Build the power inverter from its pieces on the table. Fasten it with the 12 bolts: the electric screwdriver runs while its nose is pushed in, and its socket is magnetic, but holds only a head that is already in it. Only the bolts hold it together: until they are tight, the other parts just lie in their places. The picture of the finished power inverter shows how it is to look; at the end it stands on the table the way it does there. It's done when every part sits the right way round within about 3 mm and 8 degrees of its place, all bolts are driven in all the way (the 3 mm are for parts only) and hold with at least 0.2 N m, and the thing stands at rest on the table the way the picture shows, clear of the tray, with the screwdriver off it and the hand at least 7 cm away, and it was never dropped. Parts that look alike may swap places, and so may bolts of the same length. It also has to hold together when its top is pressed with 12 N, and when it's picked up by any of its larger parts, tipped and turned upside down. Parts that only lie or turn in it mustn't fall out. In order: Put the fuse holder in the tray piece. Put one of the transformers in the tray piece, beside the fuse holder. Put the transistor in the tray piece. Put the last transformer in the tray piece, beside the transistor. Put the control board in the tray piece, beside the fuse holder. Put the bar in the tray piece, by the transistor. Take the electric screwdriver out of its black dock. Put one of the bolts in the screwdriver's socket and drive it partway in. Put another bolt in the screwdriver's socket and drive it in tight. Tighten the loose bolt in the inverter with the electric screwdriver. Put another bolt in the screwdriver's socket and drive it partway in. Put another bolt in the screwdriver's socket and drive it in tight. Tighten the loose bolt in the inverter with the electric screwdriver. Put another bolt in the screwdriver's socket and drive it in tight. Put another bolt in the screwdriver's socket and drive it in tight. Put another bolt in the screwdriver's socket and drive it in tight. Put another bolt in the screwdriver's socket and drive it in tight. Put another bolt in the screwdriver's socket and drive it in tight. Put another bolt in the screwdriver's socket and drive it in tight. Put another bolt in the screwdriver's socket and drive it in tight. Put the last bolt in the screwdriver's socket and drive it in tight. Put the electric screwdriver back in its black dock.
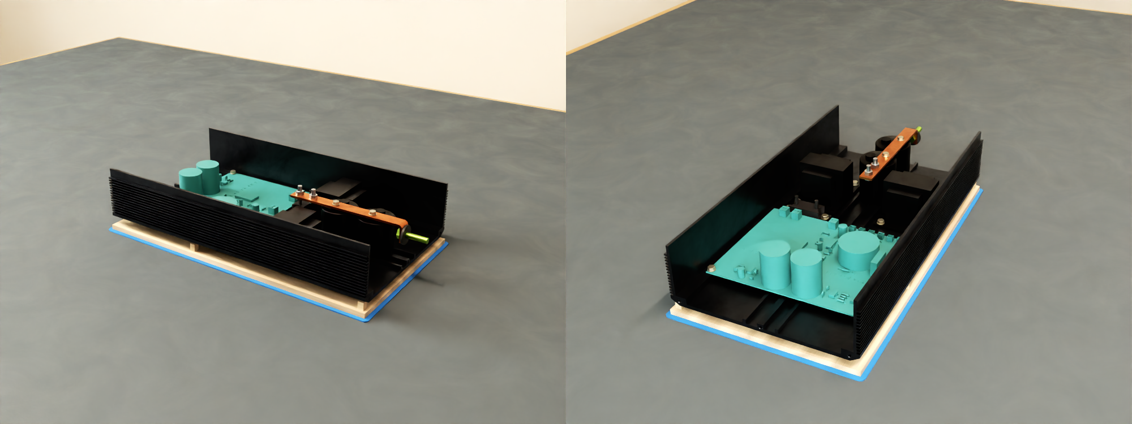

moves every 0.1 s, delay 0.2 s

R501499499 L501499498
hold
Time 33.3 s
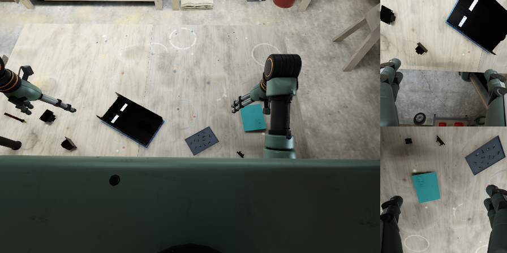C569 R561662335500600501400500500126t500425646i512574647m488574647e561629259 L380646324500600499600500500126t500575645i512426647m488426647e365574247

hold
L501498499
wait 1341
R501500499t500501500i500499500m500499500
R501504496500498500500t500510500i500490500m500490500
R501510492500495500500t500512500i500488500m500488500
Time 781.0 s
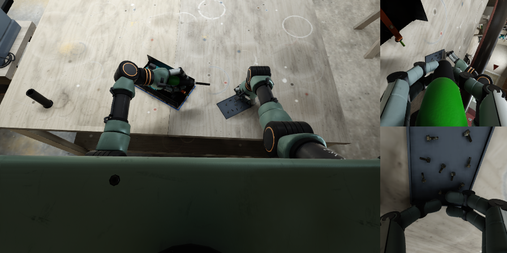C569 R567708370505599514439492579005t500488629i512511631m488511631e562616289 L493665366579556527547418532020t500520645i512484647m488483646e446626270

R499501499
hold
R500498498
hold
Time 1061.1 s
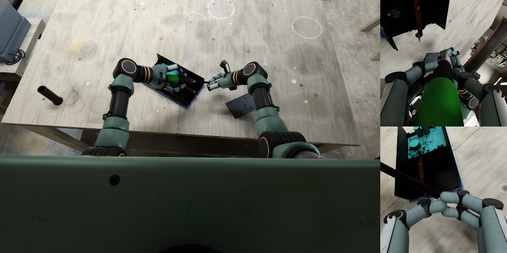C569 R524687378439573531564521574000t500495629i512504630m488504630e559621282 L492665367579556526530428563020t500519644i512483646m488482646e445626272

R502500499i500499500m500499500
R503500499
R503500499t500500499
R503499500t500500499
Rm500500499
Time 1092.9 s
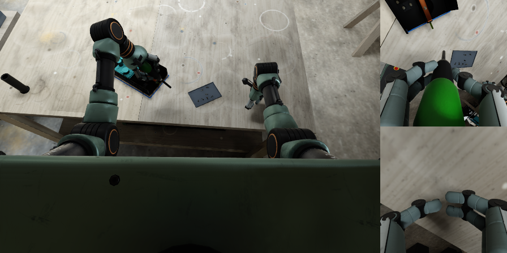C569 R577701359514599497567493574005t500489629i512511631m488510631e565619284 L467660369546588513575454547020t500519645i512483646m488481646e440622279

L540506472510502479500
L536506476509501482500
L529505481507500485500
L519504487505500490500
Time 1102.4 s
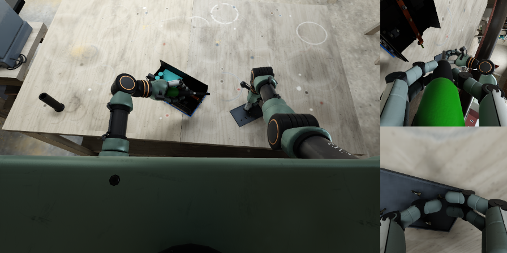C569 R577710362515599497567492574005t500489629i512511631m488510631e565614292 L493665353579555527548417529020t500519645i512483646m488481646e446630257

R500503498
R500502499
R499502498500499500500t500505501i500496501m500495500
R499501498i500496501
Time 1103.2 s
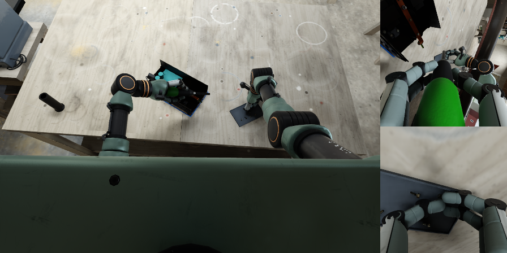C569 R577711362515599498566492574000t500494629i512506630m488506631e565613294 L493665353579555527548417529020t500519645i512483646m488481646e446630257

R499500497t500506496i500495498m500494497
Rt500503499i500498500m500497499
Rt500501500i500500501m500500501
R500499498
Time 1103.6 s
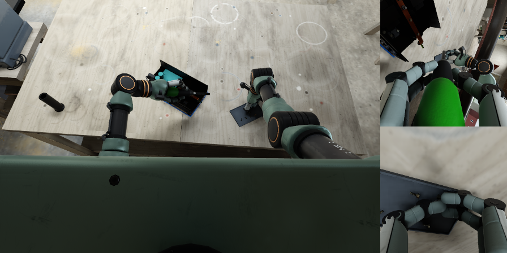C569 R577711362515599498566492575000t500495628i512504628m488503629e565613293 L493665353579555527548417529020t500519645i512483646m488481646e446630257

R500496498i500499501
R499491498m500499499
R500485498
R500481499t500502499
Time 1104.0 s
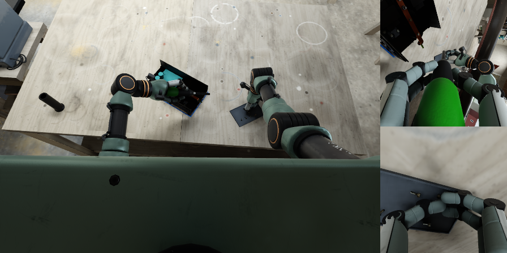C569 R577709361515599497566492575000t500495628i512505630m488504630e565615291 L493665353579555527548417529020t500519645i512483646m488481646e446630257

R500478498
R500479498
R500486499
hold
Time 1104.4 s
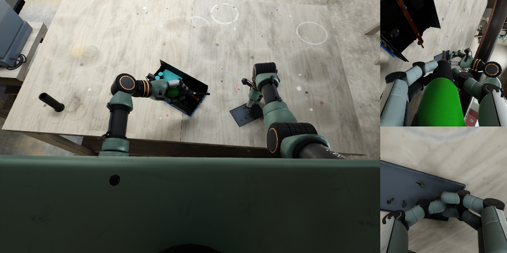C569 R577701362515599498566492575000t500495628i512504630m488504630e565618286 L493665353579555527548417529020t500519645i512483646m488481646e446630257

Rm500498499
Rt500503499i500498499
hold
Rt500504498i500497499m500497499
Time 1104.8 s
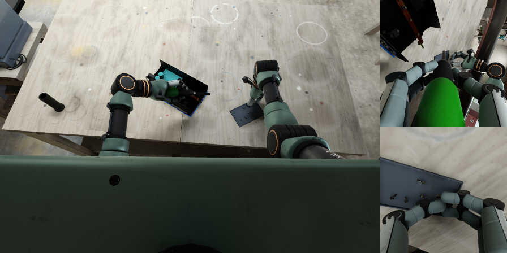C569 R577700362515599497566492575000t500495628i512504630m488504630e565618286 L493665353579555527548417529020t500519645i512483646m488481646e446630257

Ri500497498
Rt500504497i500496498m500496498
hold
Rt500505497
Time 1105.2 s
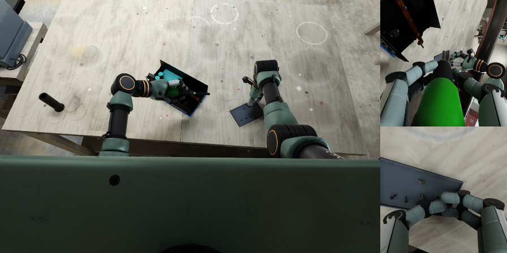C569 R577700362515599497566492575000t500495629i512504630m488503630e565618286 L493665353579555527548417529020t500519645i512483646m488481646e446630257

Rm500496498
hold
hold
hold
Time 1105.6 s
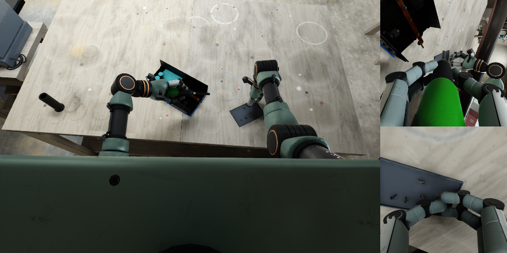C569 R577700362515599497566492575000t500496629i512504630m488503630e565618286 L493665353579555527548417529020t500519645i512483646m488481646e446630257

Rm500497498
hold
hold
hold
hold
Lm500528487
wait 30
Lm500528486
R495498499500500502500
R489496500501499505500
R479494501501498511500 Lt500470485
R468493501501498517500
R460491502503497521500
R455491501503496523500
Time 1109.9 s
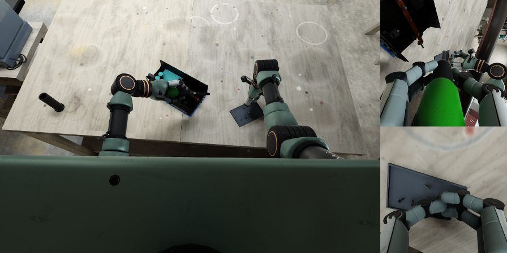C569 R570699362503600498565499576000t500496629i512504630m488503630e565619286 L493665353579555527548417529020t500519645i512483646m488481646e446630257

R453491502504496524500
R453491504505497524500
R455492504505498523500
R459493503505499520500
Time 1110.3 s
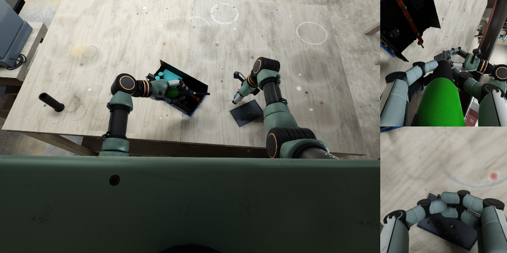C569 R550695364470595502558517580000t500496629i512504630m488503630e565619284 L493665353579555527548417529020t500519645i512483646m488481646e446630257

R468495501504499516500
R481497499502499510500
R490497500501500505500
R496498499501500502500
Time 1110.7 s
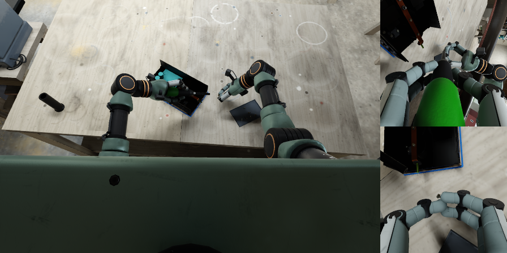C569 R534693365446584507551526582000t500496629i512504630m488503630e563619285 L493665353579555527548417529020t500519645i512483646m488481646e446630257

hold
hold
R501499499
hold
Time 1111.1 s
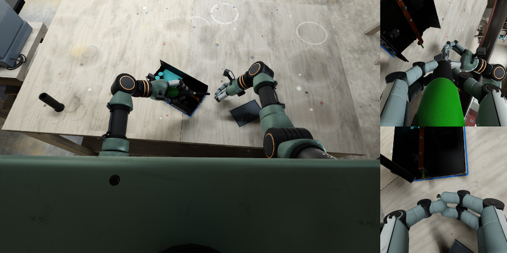C569 R532693365443582507550527582000t500496629i512504630m488503630e563619285 L493665353579555527548417529020t500519645i512483646m488481646e446630257

hold
hold
hold
hold
Li500526487
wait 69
R497497498499501500500 L500498499499499500500
R494494497499501501500 L499498499497498499500
R490491495498502502500 L499498499494496498500
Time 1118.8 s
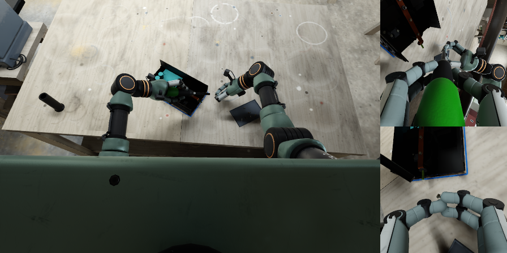C569 R532692365443582507550528582000t500496629i512504630m488503630e563619285 L493665353579556527548418530020t500519645i512483646m488481646e446630257

R488489494497503502500 L500498499490494497500
R488490495497503502500 L500498499489493496500
R490492496 L500499499490493496500
R493494497 L499499499492494497500
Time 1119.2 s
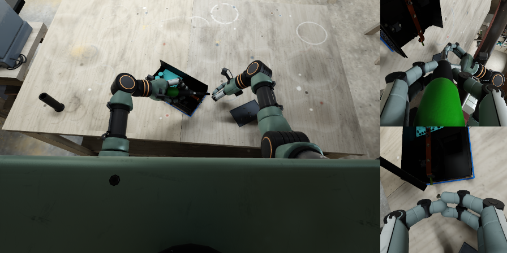C569 R527689364441581506552532579000t500496629i512504630m488503630e561621282 L493665353579555526541420544020t500519645i512483646m488481646e446629258

R497495498500500501500 L499498499495496499500
hold
hold
R500499499
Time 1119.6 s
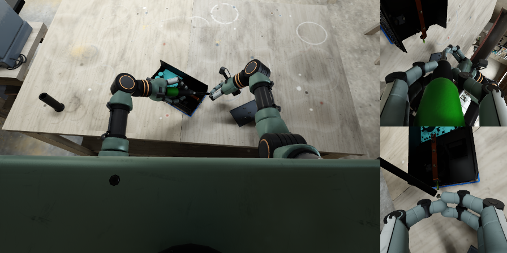C569 R525687363440580506552533578000t500496629i512504630m488503630e560621281 L492665353579556527536423553020t500519645i512483646m488481646e446629257

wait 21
R499499499
R497499499
R496498498
R497498498
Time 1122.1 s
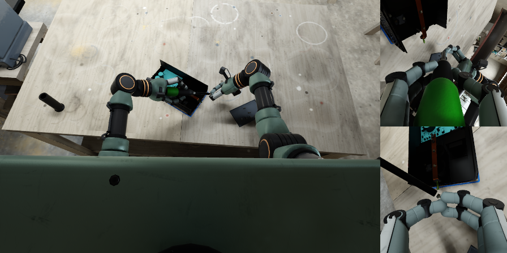C569 R525687363440580506552533578000t500496629i512504630m488503630e560621281 L492665353579556526537423552020t500519645i512483646m488481646e446629257

R498498498t500504498 L500499498497498499500
L500499499494496497500
R499498498 L500499499492495497500
R498499498t500503498 L500499499492495497500
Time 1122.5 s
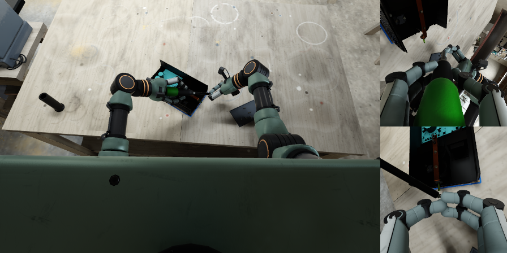C569 R524687363440580506552533578000t500496629i512504630m488503630e559621281 L492665353579556526535424555020t500519645i512483646m488481646e446630257

L501499499492495497500
R499498498m500497498 L501499499492494497500
R499497499 L501498499492494497500
R499497499 L501498499492495497500
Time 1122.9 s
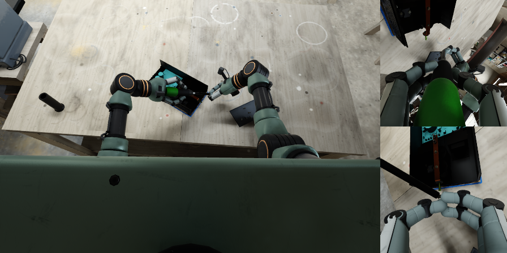C569 R524687363440580506552533578000t500496629i512504630m488503630e559622281 L492665353579555526527431567020t500519645i512483646m488481646e445629258

R500497499 L501499499492495497500
R500497499 L501499499492494497500
R499497499 L501499499492494497500
L500499499492495497500
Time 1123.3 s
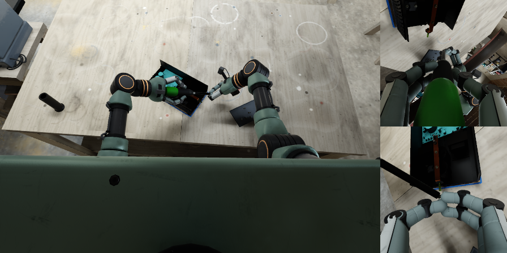C569 R524687363440580506552533578000t500496629i512505630m488503630e559622281 L492665353579555526518438577020t500519645i512483646m488481646e445629258

Ri500496498 L500500499491495497500
L501500499491495498500
R498499498 L501499499492494498500
L501499498492494497500
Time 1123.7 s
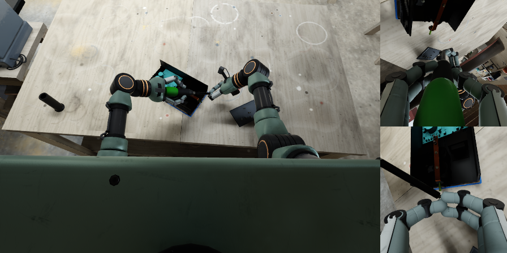C569 R524686363440580506552533578000t500496629i512505630m488503630e559622281 L492665353580555525508448585020t500519645i512483646m488481646e445629258

L500499498494496498500
hold
hold
hold
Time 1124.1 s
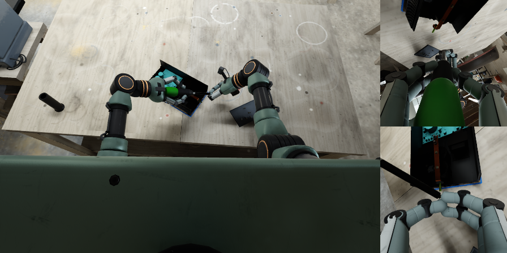C569 R524687362440580506552533578000t500496629i512505630m488503630e559622280 L492665353580555526501457590020t500519645i512483646m488481646e445629258

hold
Rt500502498i500497498 L501499499
Rt500501499i500497499m500499499
Ri500498499
R500499499i500497499m500498499
Ri500498499
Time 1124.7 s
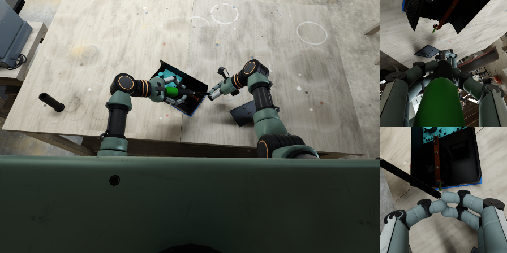C569 R524687362440580506552533578000t500496629i512505631m488503630e559622280 L492665353580555526501457590020t500519645i512483646m488481646e445629258

R502500500t500501499m500498499
Rm500499500
R502500499
R502500499t500501500i500499500
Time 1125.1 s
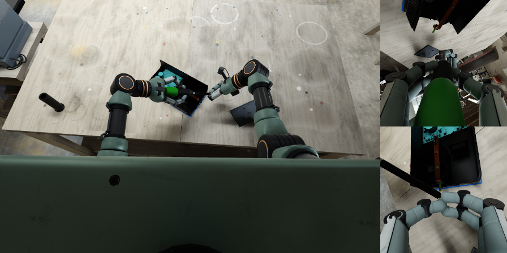C569 R524687363440580506552533578000t500495629i512505631m488504630e559621281 L492665353580555526501457590020t500519645i512483646m488481646e445629258

R502500499
Lm500528485
Rt500500499
hold
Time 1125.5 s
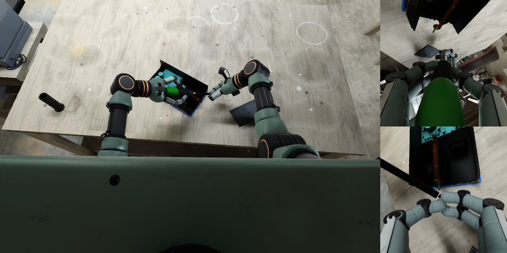C569 R525687363440580506552533578000t500495629i512505631m488504631e560621281 L492665353580555526501457590020t500519645i512483646m488481646e445629258

Lm500528486
Rt500501500
hold
hold
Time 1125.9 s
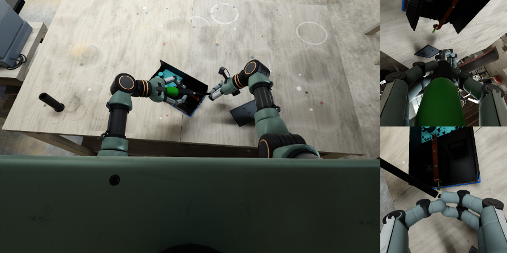C569 R525687363440580506552533578000t500494629i512504631m488504631e560621281 L492665353580555526501457590020t500519645i512483646m488481646e445629258

hold
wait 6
R501500499
R502500499
hold
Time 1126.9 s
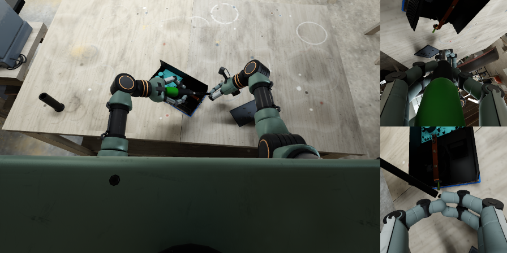C569 R525687363440580506552533578000t500495629i512504631m488504631e560621281 L492665353580555526501457590020t500519645i512483646m488481646e445629258

hold
L500498499
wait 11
Rt500502499i500498499m500498499
Rt500503498i500498498m500497498
R503501500
